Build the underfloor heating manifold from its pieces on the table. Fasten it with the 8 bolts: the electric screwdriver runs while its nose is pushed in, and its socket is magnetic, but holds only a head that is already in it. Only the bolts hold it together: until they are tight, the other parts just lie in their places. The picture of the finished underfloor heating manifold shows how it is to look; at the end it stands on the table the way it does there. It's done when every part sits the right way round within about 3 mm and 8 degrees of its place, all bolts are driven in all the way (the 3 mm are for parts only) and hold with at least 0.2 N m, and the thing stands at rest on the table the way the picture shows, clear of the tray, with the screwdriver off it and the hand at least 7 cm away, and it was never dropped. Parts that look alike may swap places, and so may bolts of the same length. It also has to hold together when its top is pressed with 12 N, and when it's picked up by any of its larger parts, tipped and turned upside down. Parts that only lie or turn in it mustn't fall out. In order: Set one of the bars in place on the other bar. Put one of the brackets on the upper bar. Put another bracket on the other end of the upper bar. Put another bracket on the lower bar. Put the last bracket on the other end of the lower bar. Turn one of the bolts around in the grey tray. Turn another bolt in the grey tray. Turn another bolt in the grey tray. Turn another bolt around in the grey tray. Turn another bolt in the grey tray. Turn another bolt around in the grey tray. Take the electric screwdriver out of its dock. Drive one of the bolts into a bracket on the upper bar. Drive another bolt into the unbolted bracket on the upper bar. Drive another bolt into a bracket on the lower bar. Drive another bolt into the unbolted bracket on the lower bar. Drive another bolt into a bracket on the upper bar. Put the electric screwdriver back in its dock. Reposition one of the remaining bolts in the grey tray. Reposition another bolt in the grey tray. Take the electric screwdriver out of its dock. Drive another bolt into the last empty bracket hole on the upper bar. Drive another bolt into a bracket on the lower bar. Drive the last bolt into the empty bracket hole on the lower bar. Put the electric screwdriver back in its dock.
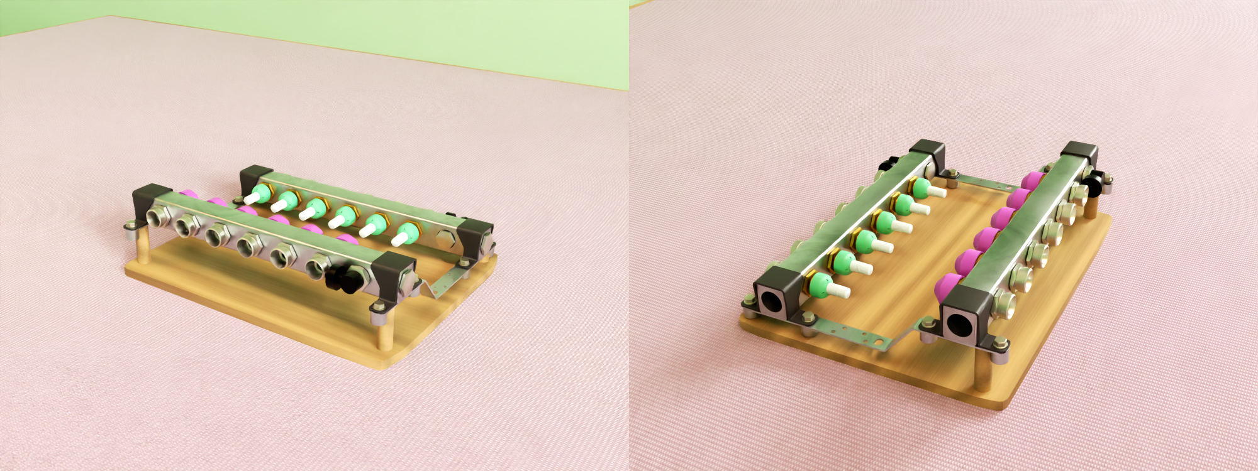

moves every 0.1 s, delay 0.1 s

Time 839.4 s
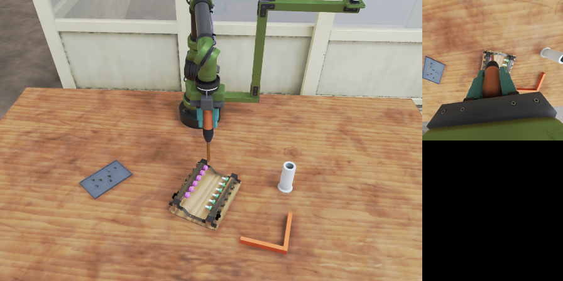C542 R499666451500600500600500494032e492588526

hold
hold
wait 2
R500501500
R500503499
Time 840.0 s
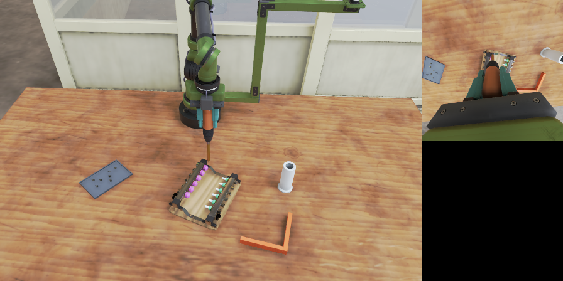C542 R499667451500600500600500494032e492588526

R501505499
R501506499
R501506499
R501505499
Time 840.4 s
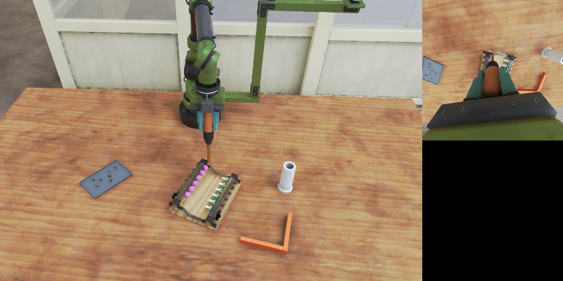C542 R500669451500600500600500494032e492588525

R501504500
R500502501
R500501500
hold
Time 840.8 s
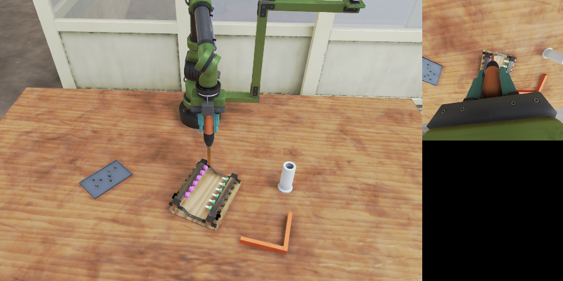C542 R500671451500600500600500494032e492589524

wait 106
R499500500
hold
R499502500
R500503500
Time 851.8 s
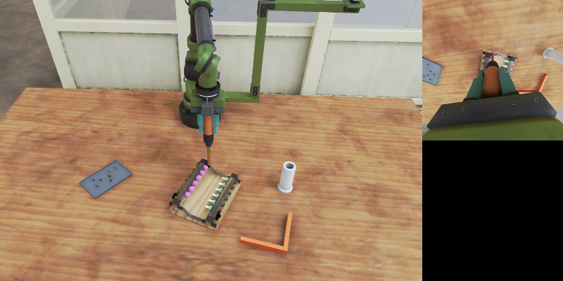C542 R500671451500600500600500495032e491589524

hold
R501500500
hold
hold
hold
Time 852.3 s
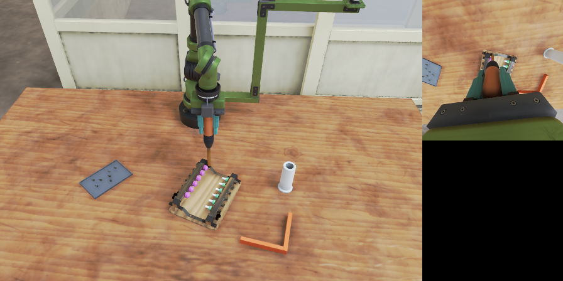C542 R500672451500600500600500494032e491589523

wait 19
R499500500
R499501500
R500502500
hold
hold
hold
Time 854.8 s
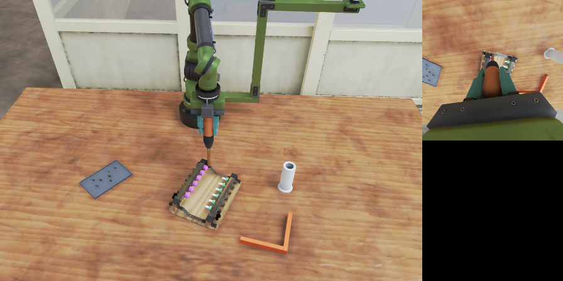C542 R500673451500600500600500494032e491589523

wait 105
R500500500
R500498500
R500497500
R500497500
hold
hold
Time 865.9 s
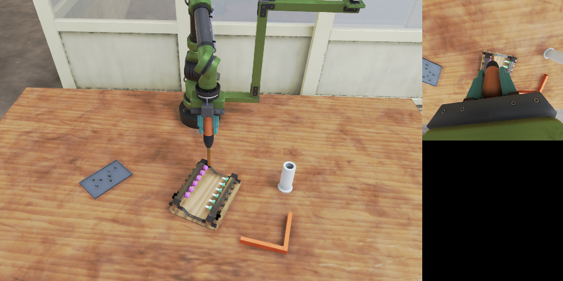C542 R500672451500600500600500494032e491589524

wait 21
R500499501
R500500501
R500501501
R501502500
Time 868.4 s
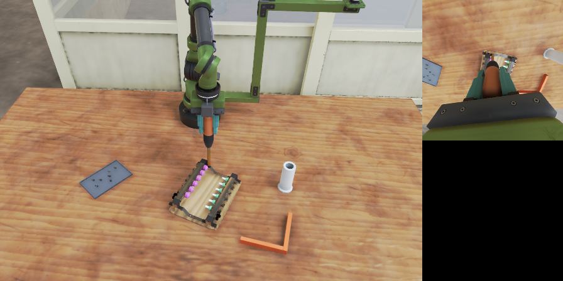C542 R500673451500600500600500494032e492589524

hold
hold
hold
hold
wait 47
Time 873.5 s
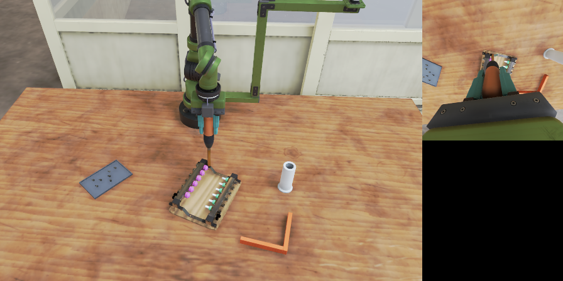C542 R500673451500600500600500494032e491589524

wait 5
R500500500
R499499499
hold
hold
R500498500
hold
hold
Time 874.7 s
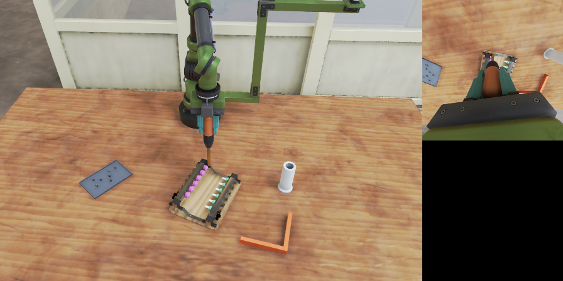C542 R500672451500600500600500494032e491589524

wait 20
R500500500
R500501499
R500501500
R500500500
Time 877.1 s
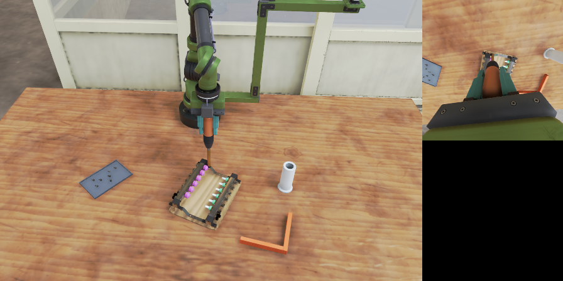C542 R500673451500600500600500495032e491589523

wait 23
R500502500
R501503500
R501504500
R500505500
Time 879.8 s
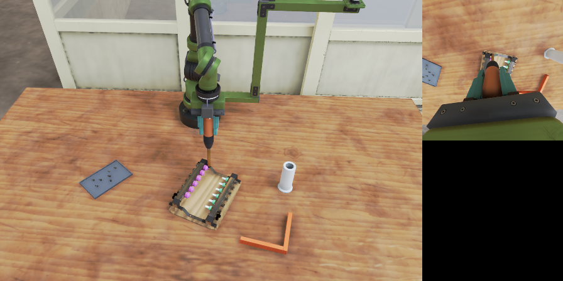C542 R500673451500600500600500494032e491589523

hold
R500504500
hold
hold
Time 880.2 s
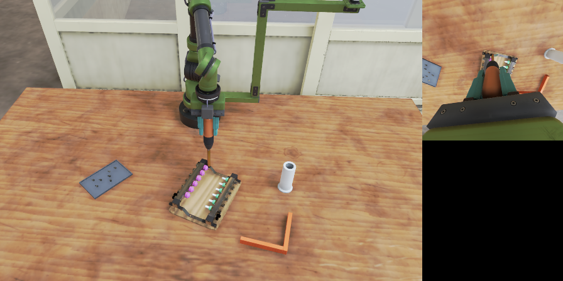C542 R500674451500600500600500494032e491589523

hold
hold
hold
hold
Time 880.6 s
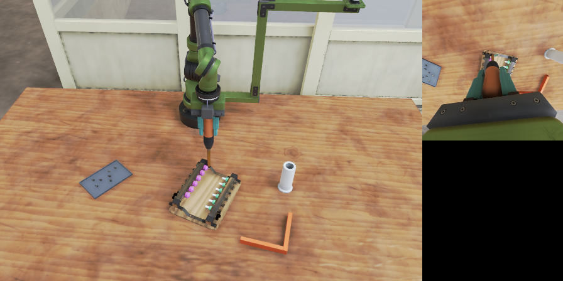C542 R500674451500600500600500494032e491589523

hold
hold
hold
hold
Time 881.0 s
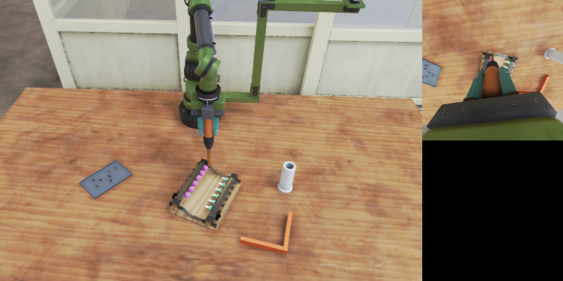C542 R500674451500600500600500494032e491589523

hold
hold
hold
hold
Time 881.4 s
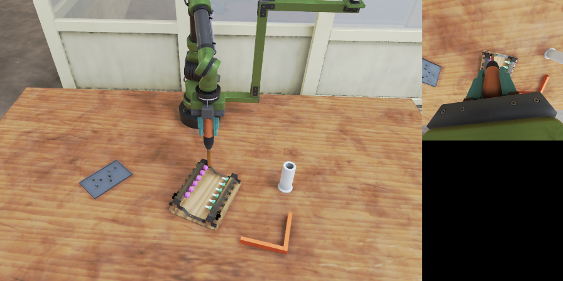C542 R500674451500600500600500494032e491589523

hold
hold
hold
hold
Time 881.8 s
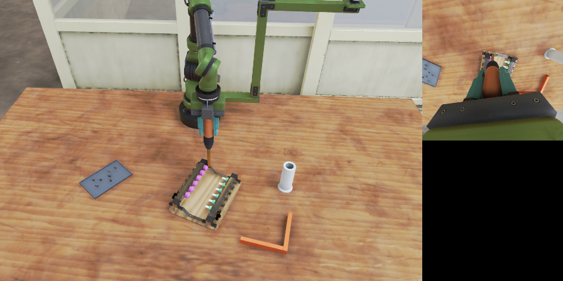C542 R500674451500600500600500494032e491589523

hold
hold
hold
R501503500
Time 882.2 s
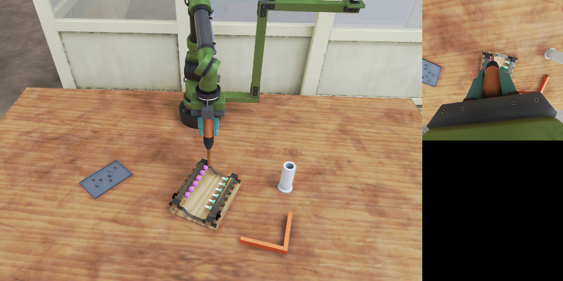C542 R500674451500600500600500494032e491589523

hold
R500503500
hold
R500504500
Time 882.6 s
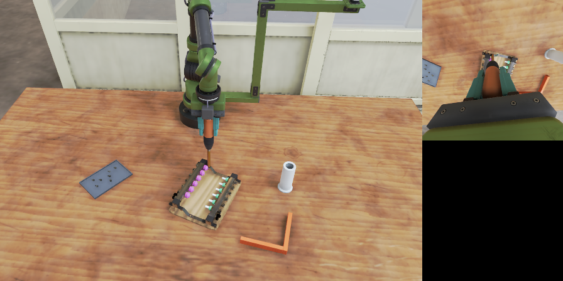C542 R500674451500600500600500494032e491589523

hold
R500503500
hold
hold
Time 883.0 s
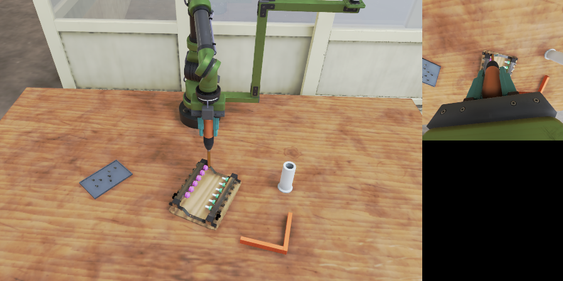C542 R500674451500600500600500495032e491589522

hold
hold
hold
hold
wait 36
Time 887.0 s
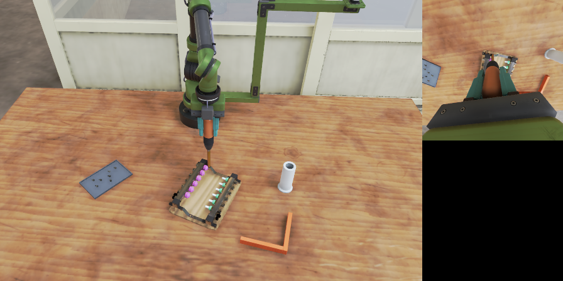C542 R500674451500600500600500494032e491589522

hold
hold
hold
hold
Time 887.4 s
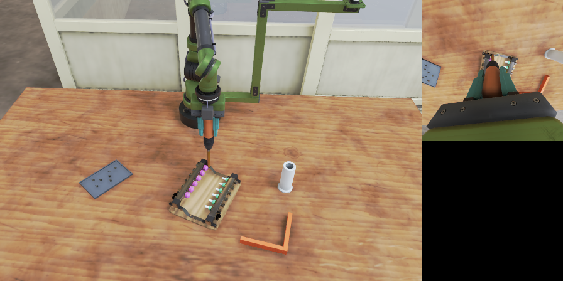C542 R500674451500600500600500494032e491589522

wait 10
R500502500
R500497500500498500500
R500491501500497500500
R500491501499497500500
hold
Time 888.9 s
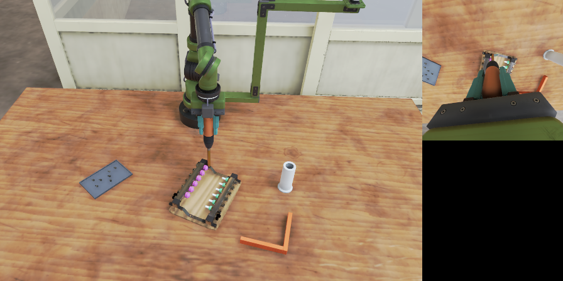C542 R500671451500600500600500498032e492589524

hold
hold
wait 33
R500497500
R500493500
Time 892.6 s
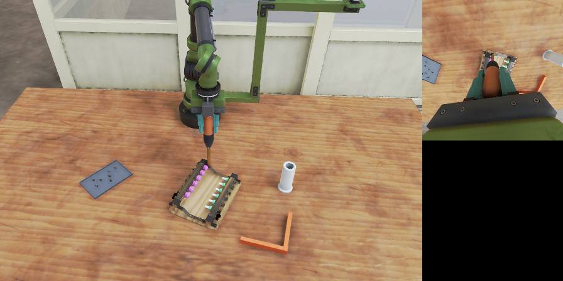C542 R500671451500600500600500498032e492589524

R499487500
R499483499
R499484499
R499489500
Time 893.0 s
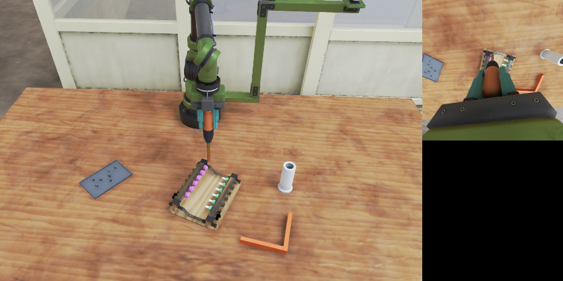C542 R499665451500600500600500498032e492588526

R500494500
hold
hold
hold
hold
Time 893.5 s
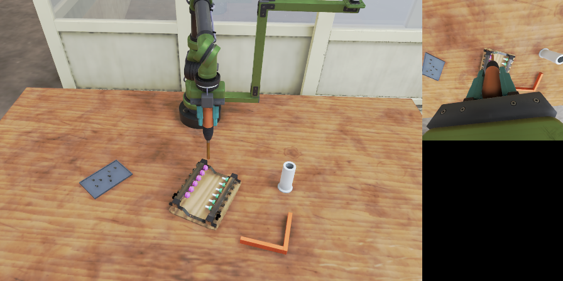C542 R499664451500600500600500498032e492588526

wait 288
R500498500
R499494500500499500500
R495490498500496503500
R485491493501488508500
R476495489502480513500
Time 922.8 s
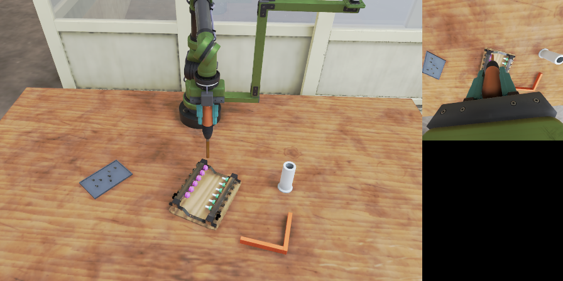C542 R498661450497600500600503503032e492588525

R469503487504474518500
R466510484507471520500
R463514482511471520500
R462516482515472519500
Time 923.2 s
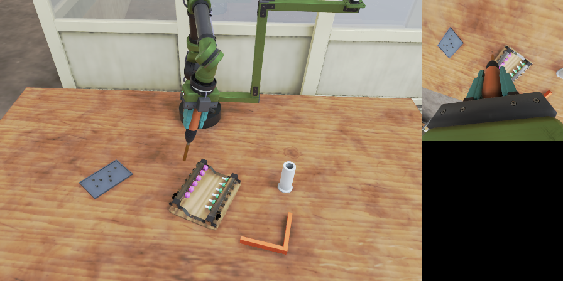C542 R484664444471596502587526542032e489590515

R463519484518474518500
R465521485520475517500
R465522485523477516500e488517458
R466522485525479515500
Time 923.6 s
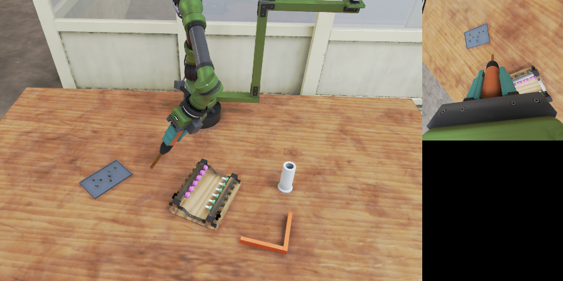C542 R469672437445583510556528578032e484595498

R467522486527481513500
R468522487529482512500
R469524487530485511500
R471527486530487509500
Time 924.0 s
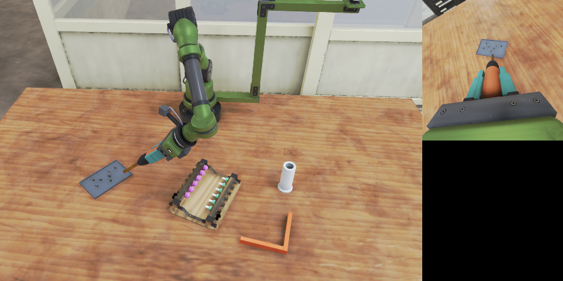C542 R453684430424561525527494596032e483607480

R474528488529490507500
R477527490525492505500
R483524492518495503500
R489520495512497502500
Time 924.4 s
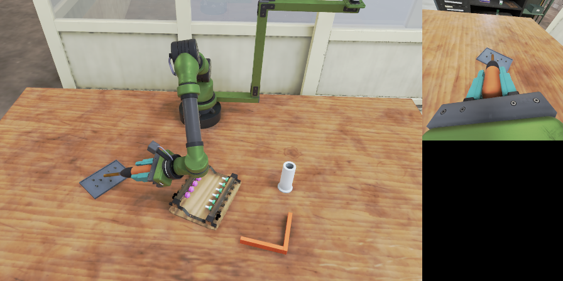C542 R443696426417544534517461590032e485622466

R496514498506498501500
R499508500
R501503500501500500500
hold
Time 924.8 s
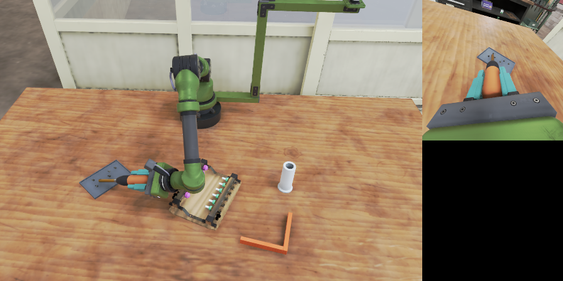C542 R442700425416541535516456588032e485626464

R500499500500500501500
hold
hold
hold
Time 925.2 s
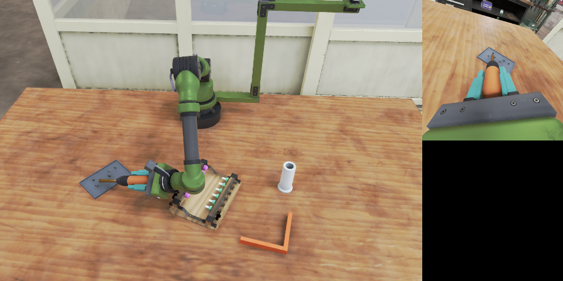C542 R442700425416541536516456588032e485626464

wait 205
R500500500
R498501501
R495502503
R491504505
R488506505e489501500
